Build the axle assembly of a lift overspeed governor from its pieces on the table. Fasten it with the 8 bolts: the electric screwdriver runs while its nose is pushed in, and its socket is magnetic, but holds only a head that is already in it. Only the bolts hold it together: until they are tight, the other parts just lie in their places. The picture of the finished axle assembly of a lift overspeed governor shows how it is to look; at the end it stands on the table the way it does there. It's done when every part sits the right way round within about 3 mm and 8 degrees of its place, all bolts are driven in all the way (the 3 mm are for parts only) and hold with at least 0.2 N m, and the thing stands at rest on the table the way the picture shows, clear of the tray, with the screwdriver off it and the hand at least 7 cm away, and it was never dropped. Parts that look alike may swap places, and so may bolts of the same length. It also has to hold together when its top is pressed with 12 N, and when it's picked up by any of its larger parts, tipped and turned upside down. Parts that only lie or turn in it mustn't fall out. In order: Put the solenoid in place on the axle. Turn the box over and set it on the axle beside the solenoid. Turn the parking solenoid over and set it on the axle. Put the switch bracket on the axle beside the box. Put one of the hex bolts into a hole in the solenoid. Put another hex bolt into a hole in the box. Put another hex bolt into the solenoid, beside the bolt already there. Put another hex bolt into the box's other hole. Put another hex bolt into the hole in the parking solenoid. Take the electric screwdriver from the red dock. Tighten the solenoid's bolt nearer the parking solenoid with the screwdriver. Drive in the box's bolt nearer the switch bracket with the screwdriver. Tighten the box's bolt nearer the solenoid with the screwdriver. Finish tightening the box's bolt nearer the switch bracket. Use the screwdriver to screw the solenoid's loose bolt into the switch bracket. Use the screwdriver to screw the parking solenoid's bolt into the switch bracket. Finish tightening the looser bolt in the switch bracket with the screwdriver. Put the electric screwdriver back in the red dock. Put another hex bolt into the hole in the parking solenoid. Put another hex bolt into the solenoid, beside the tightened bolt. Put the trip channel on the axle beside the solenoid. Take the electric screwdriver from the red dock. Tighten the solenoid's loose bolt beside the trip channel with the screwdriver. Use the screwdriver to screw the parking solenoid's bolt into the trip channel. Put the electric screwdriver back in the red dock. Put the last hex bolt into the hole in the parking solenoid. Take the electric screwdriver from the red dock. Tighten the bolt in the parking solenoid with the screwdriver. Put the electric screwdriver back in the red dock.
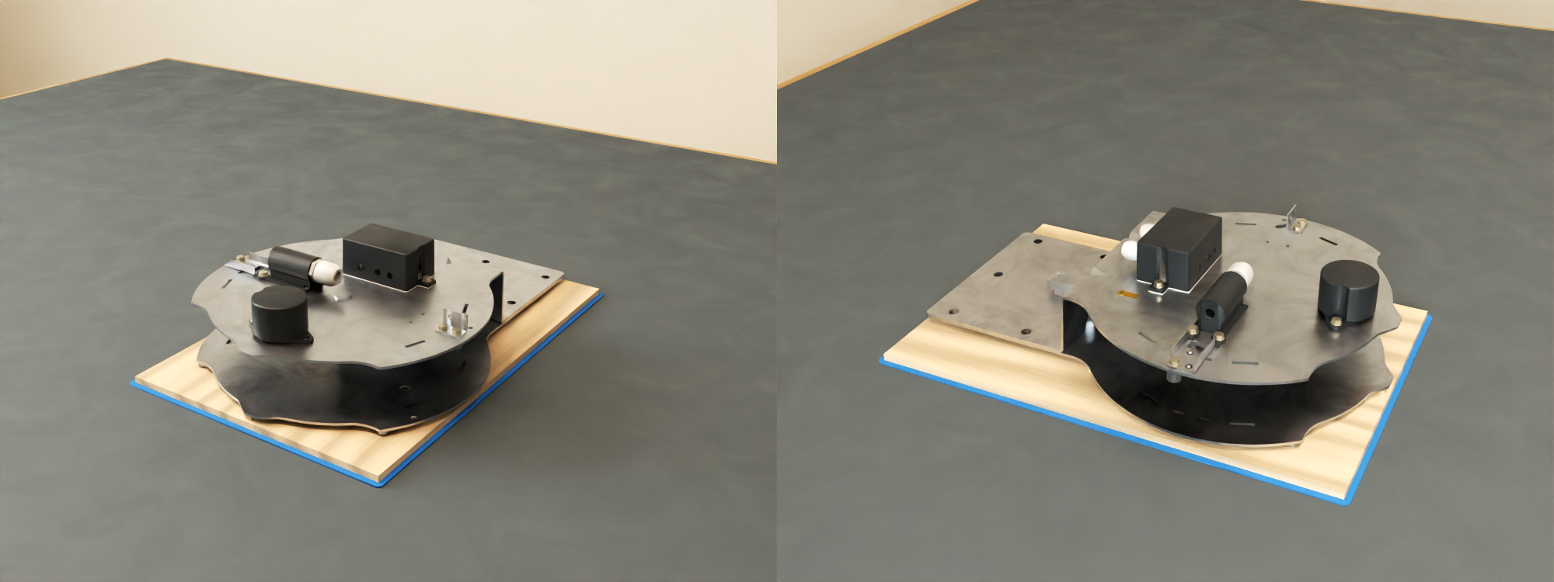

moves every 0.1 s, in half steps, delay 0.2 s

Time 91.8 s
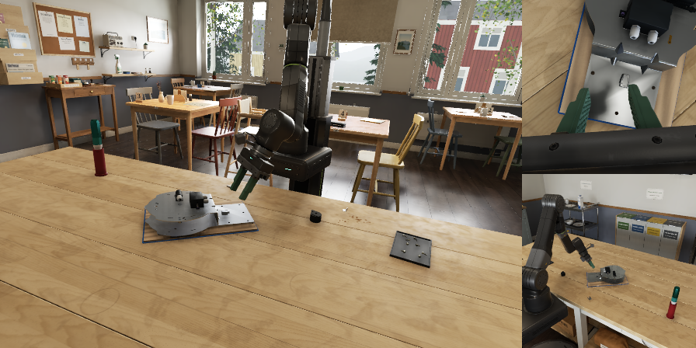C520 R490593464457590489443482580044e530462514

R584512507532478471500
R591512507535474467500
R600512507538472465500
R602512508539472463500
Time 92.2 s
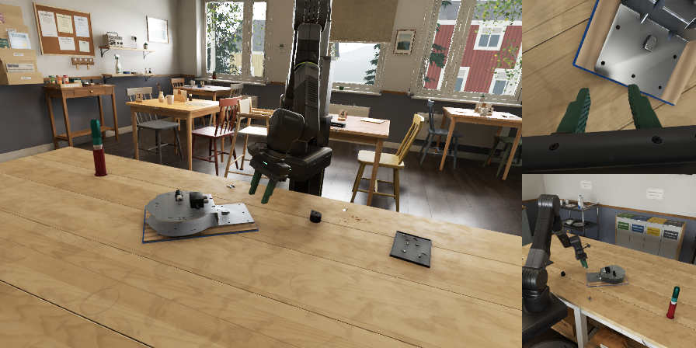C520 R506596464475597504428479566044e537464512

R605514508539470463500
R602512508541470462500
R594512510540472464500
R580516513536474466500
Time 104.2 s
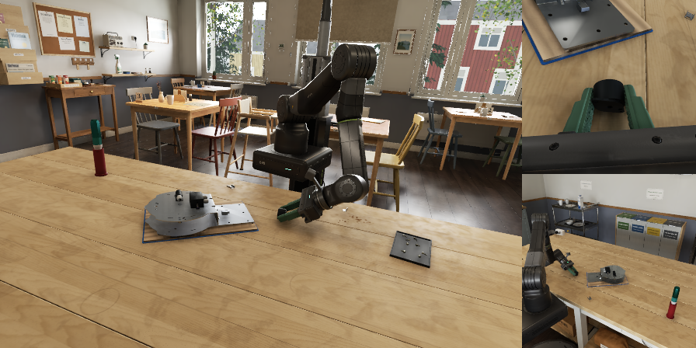C520 R522611470423555531520475595034e568497491

R501500502
hold
hold
hold
hold
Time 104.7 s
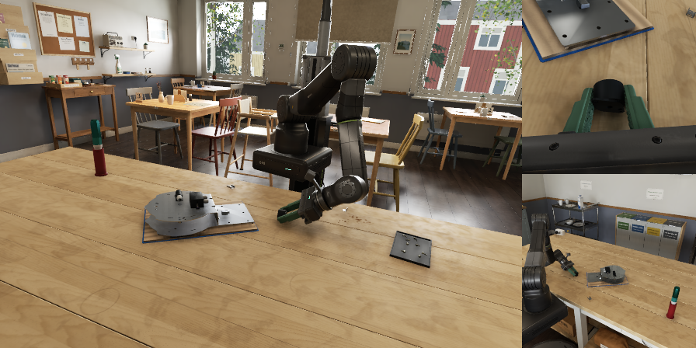C520 R522612470423555531520475595034e568497491

hold
R498498501500500500514
R498498501500500500511
R499500503
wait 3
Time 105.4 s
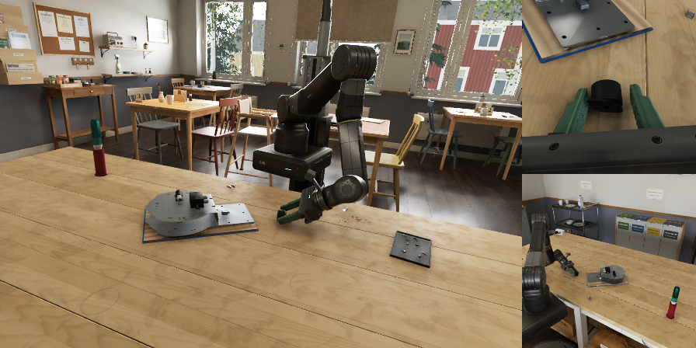C520 R522612470423555531520475595048e568497491

hold
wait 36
R500500500
R502496499
R505490497
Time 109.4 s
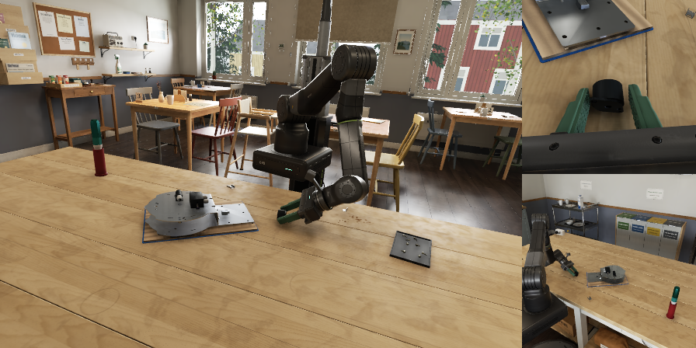C520 R522612470423555531520475595045e568497491

R509480495
R511472494
R508464493
R505460493499504498500
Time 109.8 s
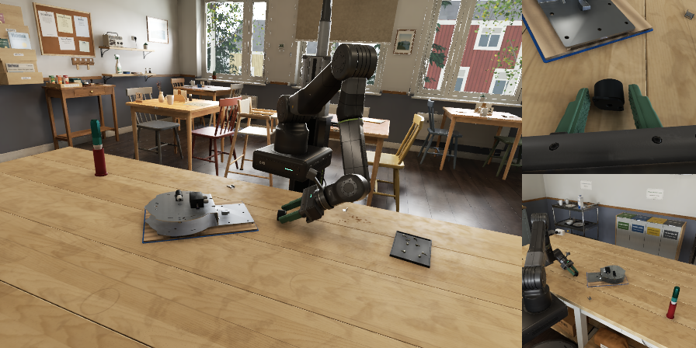C520 R523610469423555531520475595045e568496492

R500460496496512497500
R496464502492526498500
R495470507486544496500
R493478513483558494500
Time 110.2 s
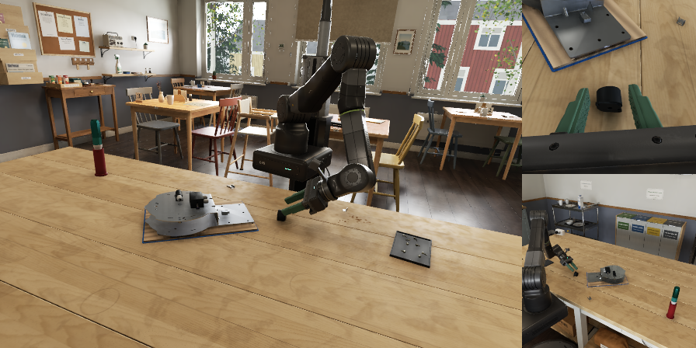C520 R524602467425557534524475594045e567490494

R494484515483566494500
R494486515485568494505
R496490514486568496500
R495492512486568496500
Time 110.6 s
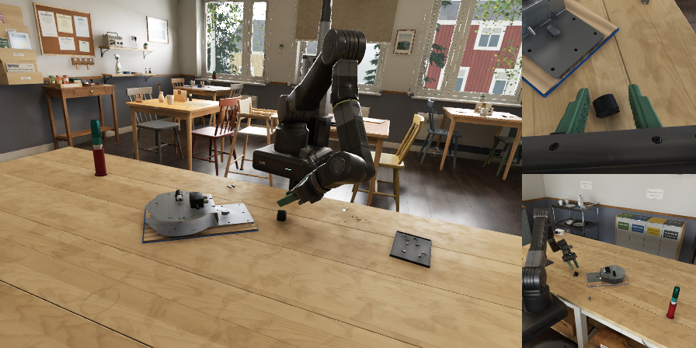C520 R523597469445564553558484580045e558487494

R495494512487568498500
R497496511490568499500
R496496509493568499500
R495496507495568498500
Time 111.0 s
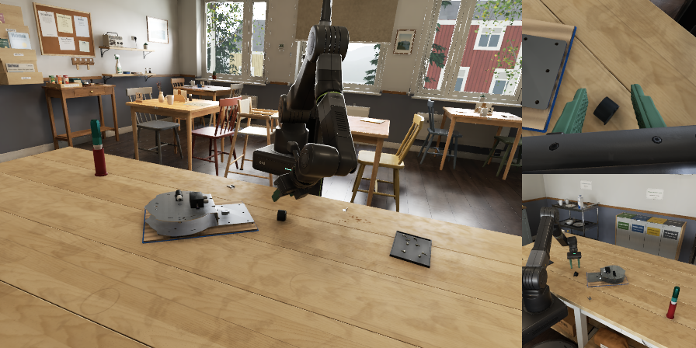C520 R522596471477571566590489543050e546485494

R495498507496568500500
R497500506497570499500
R496500505499570498500
R495502503501568497504
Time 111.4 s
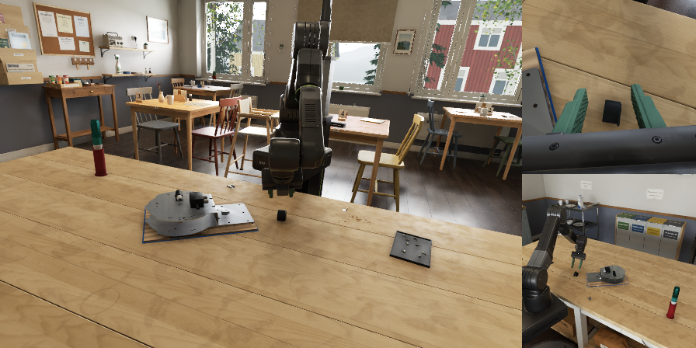C520 R522596473512575566599490494050e534483495

R495502503503568496500
R494502501504568495500
R491504500504568495497
R491506500505568493500
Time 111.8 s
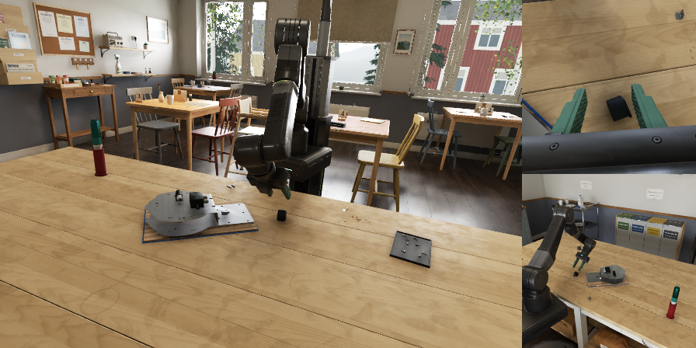C520 R521596473544574551583489445054e521481498

R491508500509568491500
R490510499509568488500
R489512497509568488500
R489514497508566486500
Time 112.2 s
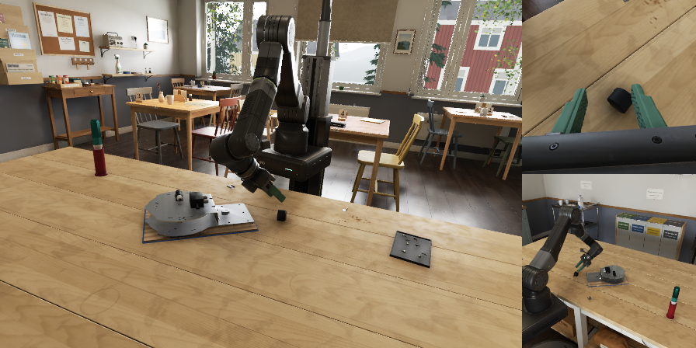C520 R519598473567569526545489411051e510480502

R494518497509562484500
R497522495508554486500
R503526496504536491500
R510526497502518495500
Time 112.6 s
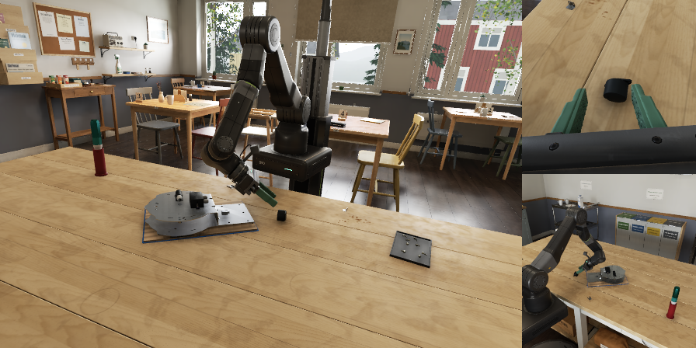C520 R517601472579560494497494400051e498481506

R512526498
R512522498
R511514499
R507508501
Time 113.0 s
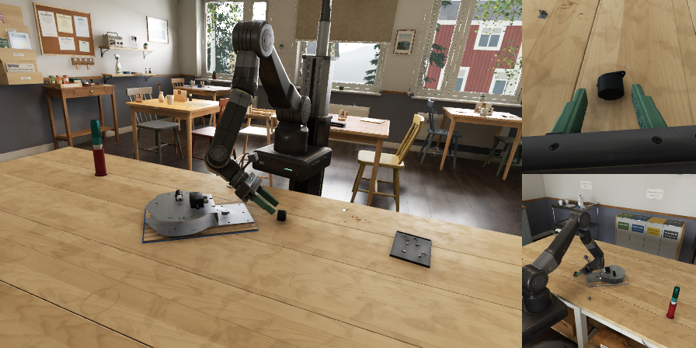C520 R519607471580557481479498402051e495485505

hold
hold
hold
hold
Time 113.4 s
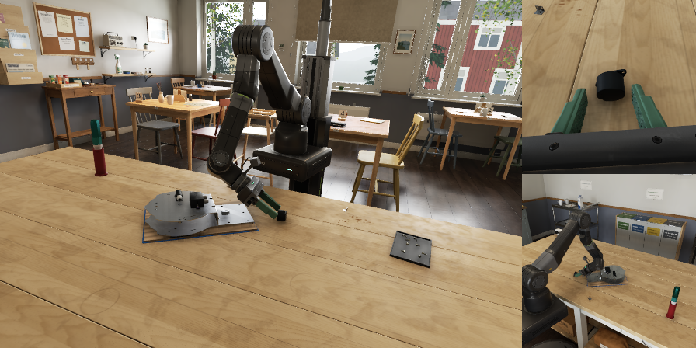C520 R520610470580557482479497402051e495487503

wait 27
R503500501
R506502499500502500500
R511506499
R514512497
R516514496501500502500
R514510497
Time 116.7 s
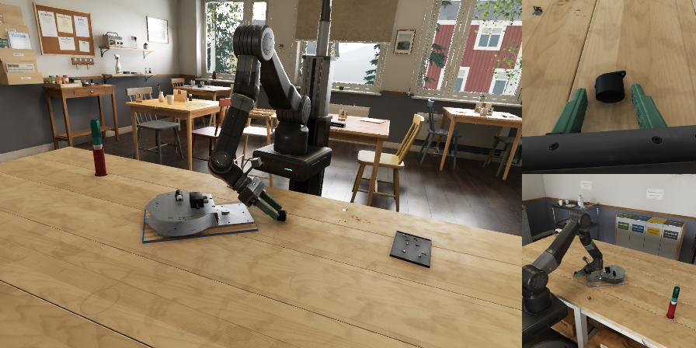C520 R521610470580557481478498402051e495487503

R511506499
hold
hold
R499500503500500500460
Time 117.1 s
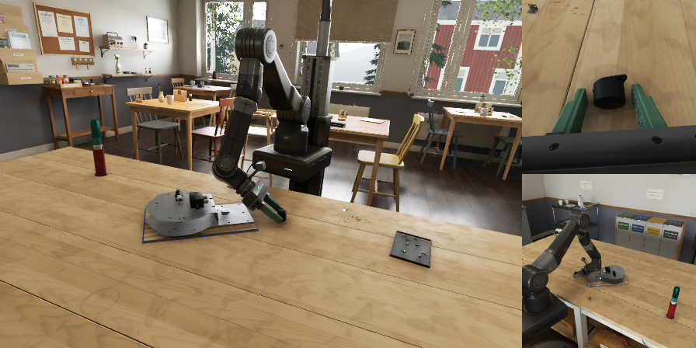C520 R524613469580558481478498402051e497489501

R501500502500500500460
R500498500500500500460
R500498500500500500464
hold
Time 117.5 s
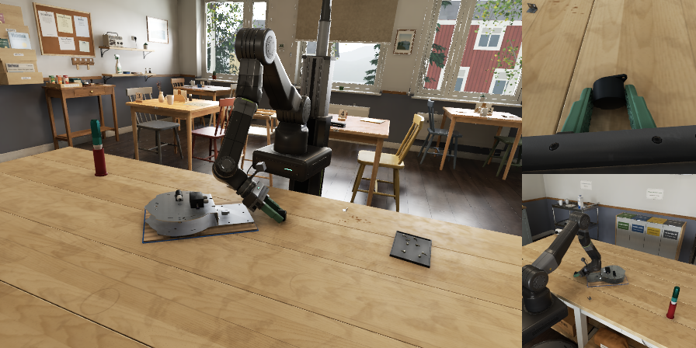C520 R524613469580558481478498402035e497489501

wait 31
R501496502
R501492502
R499484503
R496474502
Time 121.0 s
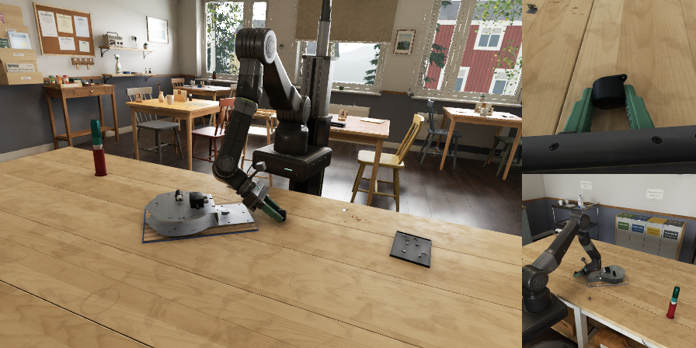C520 R524613469580558481478498402034e497489501

R490462499
R476454497501500506500
R459450495504500516500
R442450493508502527500
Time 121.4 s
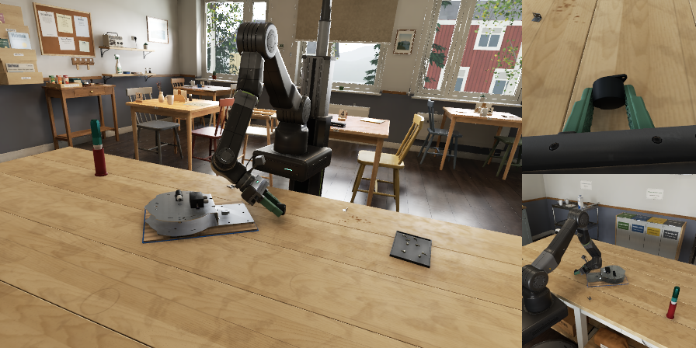C520 R523607469579558481478498402034e498485503

R426452490511504537500
R412458489512504543500
R402464488514502550500
R397470486515502551500
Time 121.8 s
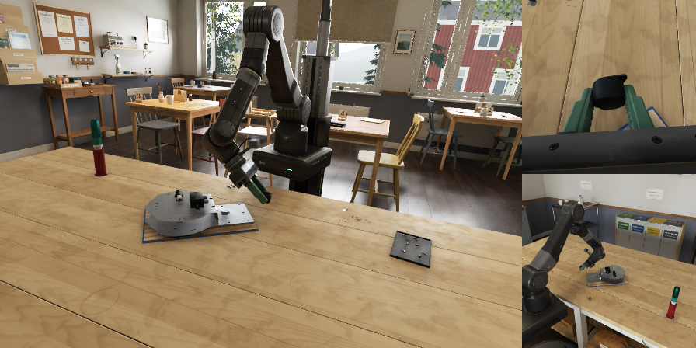C520 R509596467564575484477500403034e502473512

R395472487515504551500
R392476486515504551500
R389480486516504553500
R388484487516504555500
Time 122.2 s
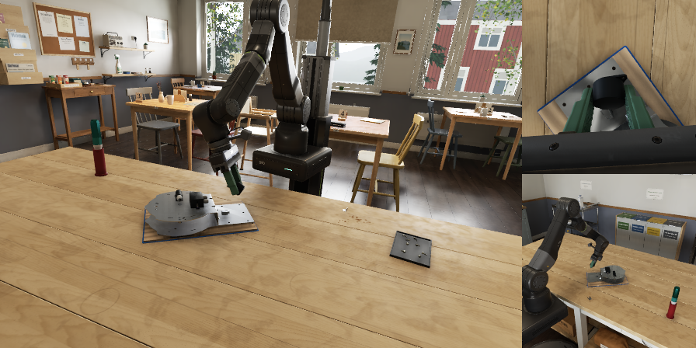C520 R486590464533594492474501403034e506466517

R389488488516504555500
R387492489514504554500
R386498488515504556500
R389504488516504558500
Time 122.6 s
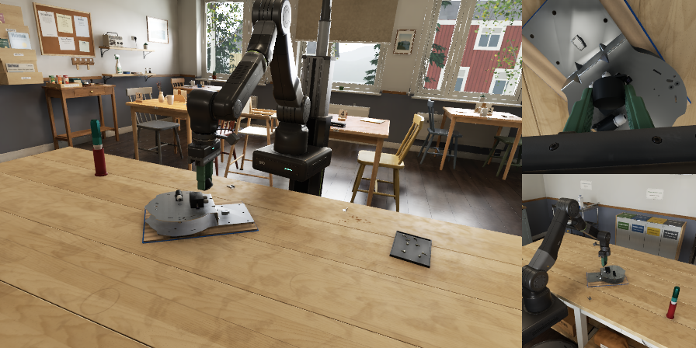C520 R462587461495600504471502404034e508467515

R397512488516502553500
R411520492513502545500
R428528494509502534500
R451534497505500522500
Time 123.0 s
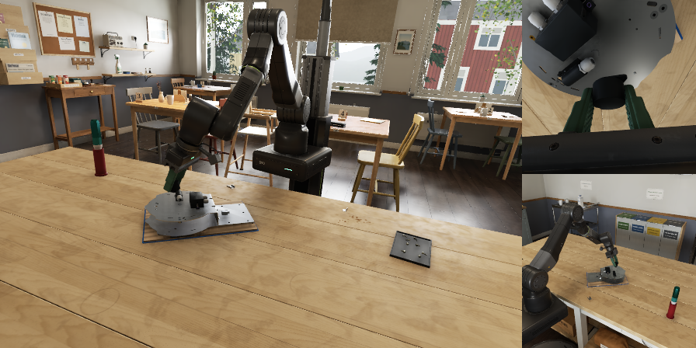C520 R439588458458590515468501405034e505475508

R470534499502500512500
R486528499
R494522501
R499514503
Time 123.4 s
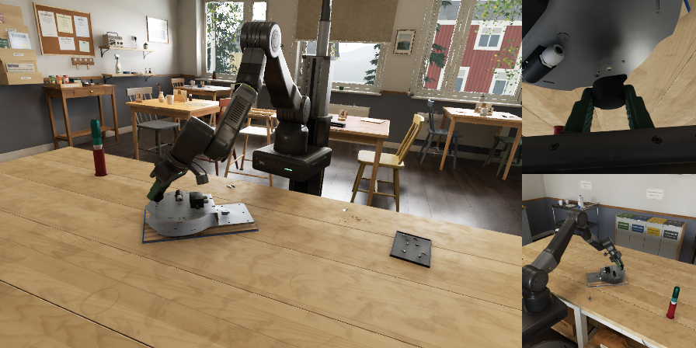C520 R429595457446582519467500406034e500485502

R502508504
R501504502
hold
hold
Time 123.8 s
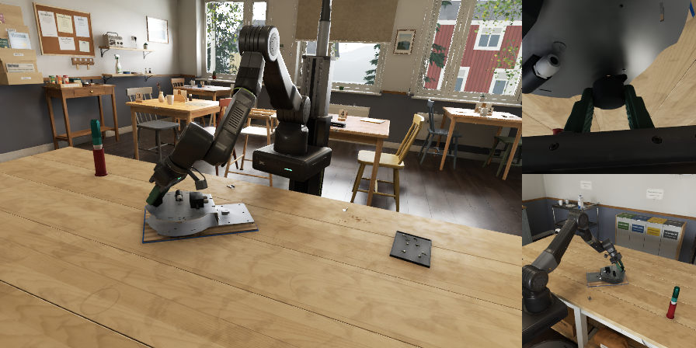C520 R429598457446582519467500406034e499487501

hold
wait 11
R501502502500498500500
R502504499
R500506500
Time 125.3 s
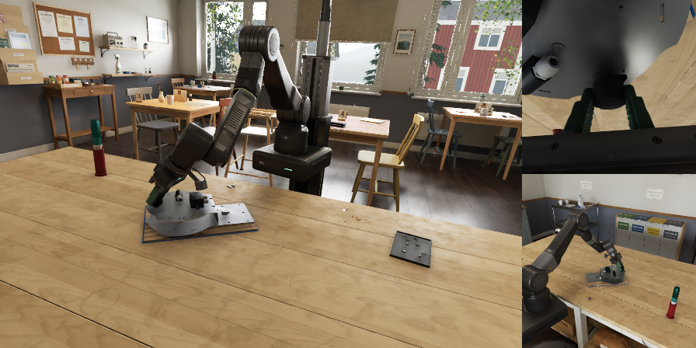C520 R429598457446582519467500406034e499487501

R500506500
R501504502501498502500
hold
R501500502500500500500
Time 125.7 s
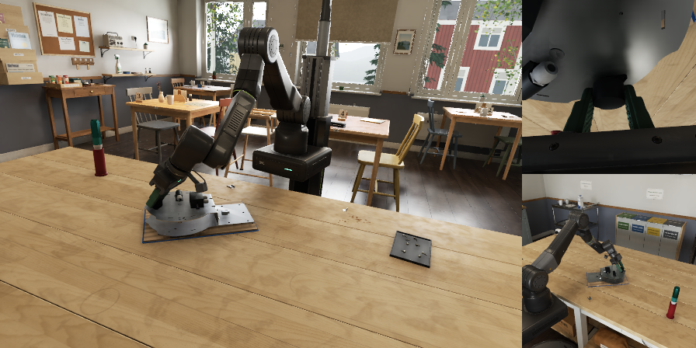C520 R429599457446582518468500405034e499488500

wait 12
R501500502500500500515
R501500502500500500508
hold
hold
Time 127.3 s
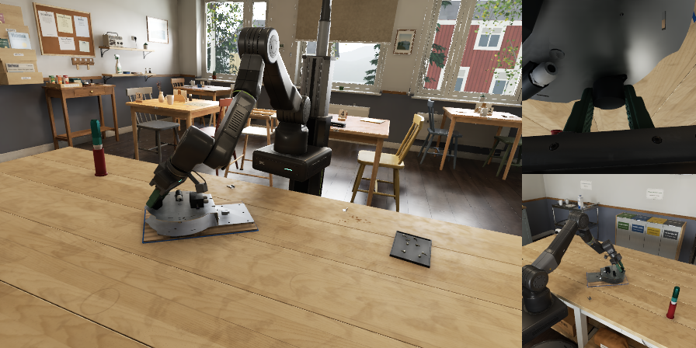C520 R429599457445582519468500405034e499489500

hold
hold
hold
hold
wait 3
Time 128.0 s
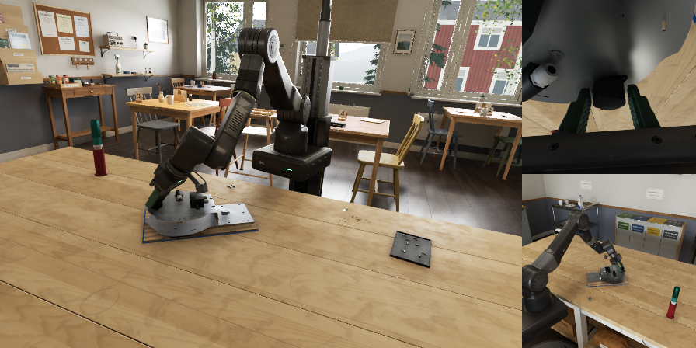C520 R429600457445582519468500405042e499489500

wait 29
R501496502
R503492501
R506486499
R508476498
R511468499
R521466500
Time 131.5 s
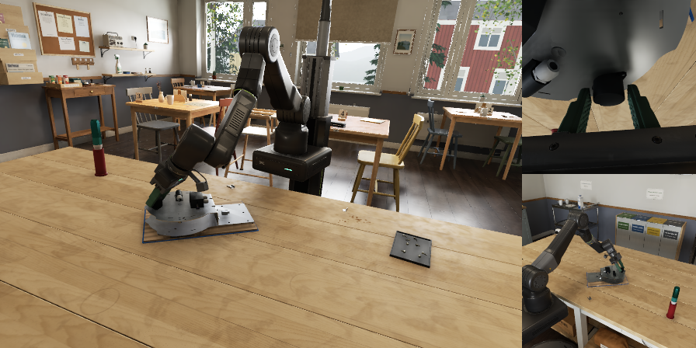C520 R430598456445582519468500405042e500488500

R534470500504494498500
R549476498508486493500
R564488497514478488504
R582498496519470485500
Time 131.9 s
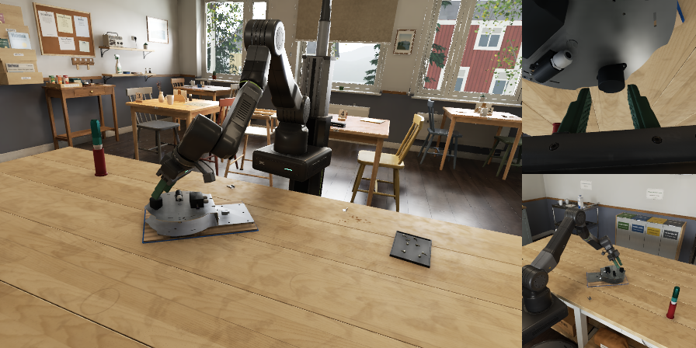C520 R435591456446582518471502404042e503483502

R595506498523466483510
R601510501523466483500
R602512503522466481519
R603512505522466481500
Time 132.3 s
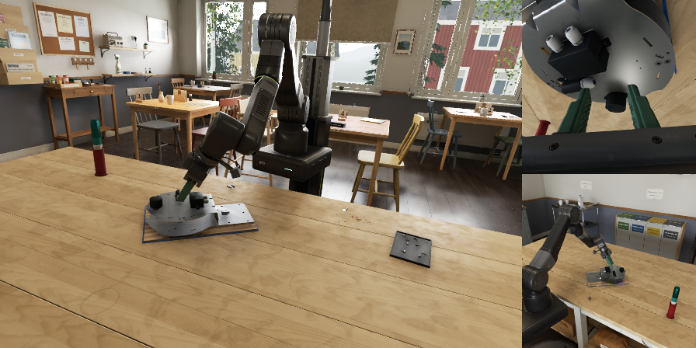C520 R453591455451585519494518402048e512478502

R602510508523466483508
R603510509523466483500
R603510512522466481509
R601510513522464481500
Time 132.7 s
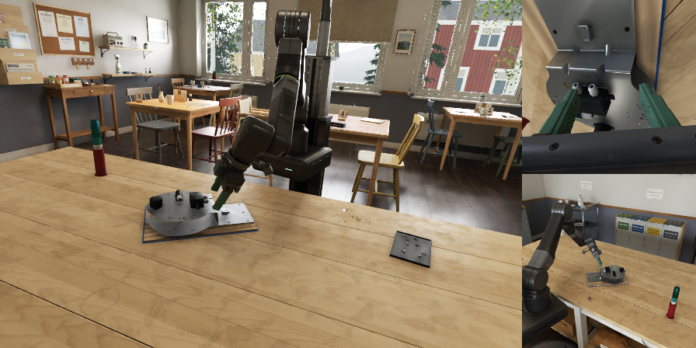C520 R476594456457588521522533408069e523476502

R600510516522464481509
R601510517522464481500
R602510519520466482509
R601510522522466481500
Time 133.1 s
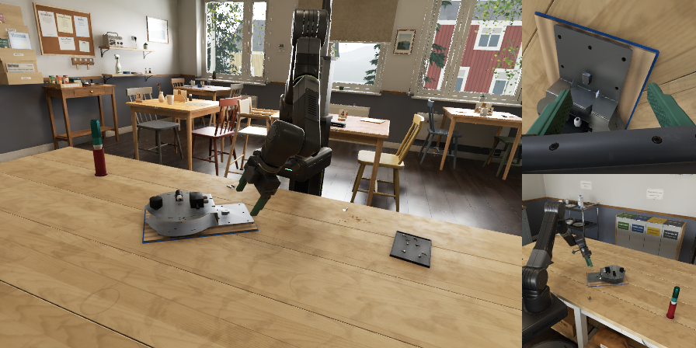C520 R498597458462589525550542424087e535475501

R599510523522464481509
R600510525521464479500
R601510529521464479505
R599510530522464481500
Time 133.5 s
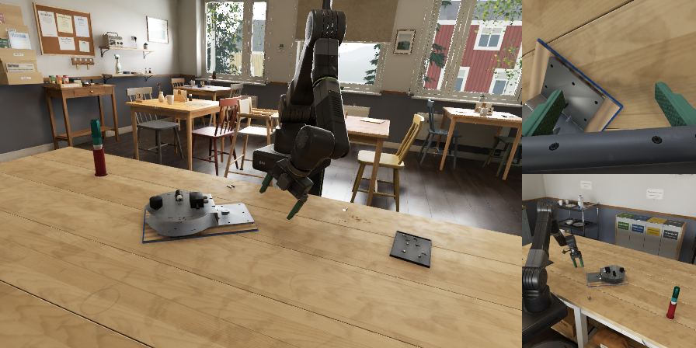C520 R520599462467589530573544448105e546474502

R597510531522464481500
R597508531521464479500
R596508534521464479500
R595510537522464479500
